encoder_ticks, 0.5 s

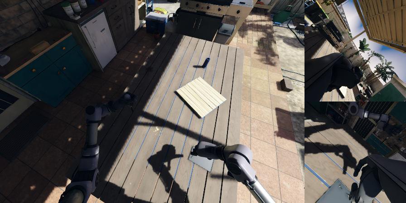R joints -28 46 136 65 -69 -44, 274 -270 859, -1 0 -100, 30 95 0, 7, tips 15 31 108, 22 62 110, 5 44 74, -11 40 66, -27 38 59. L joints 17 12 97 102 -70 23, 513 75 1064, -35 -93 11, -94 34 -7, 0, tips 35 -63 103, 21 -37 69, 5 -36 68, -11 -32 63, -26 -33 57. Torso joints 552. Base. Head 0 60. Camera 226 0 1568, 50 0 -87, 0 -100 0
1725,2574,3596,2784,1266,1543,7,15,31,108,22,62,110,5,44,74,-11,40,66,-27,38,59,2236,2180,3157,3209,1253,2311,0,35,-63,103,21,-37,69,5,-36,68,-11,-32,63,-26,-33,57,552,0,0,2048,2047,2731

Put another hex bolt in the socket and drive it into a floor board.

1726,2572,3595,2785,1265,1541,7,15,30,108,22,62,110,5,44,74,-11,40,66,-27,38,59,2238,2180,3157,3208,1251,2311,0,34,-65,102,18,-45,56,9,-44,58,-9,-44,55,-25,-42,48,552,-2,0,2052,2047,2731
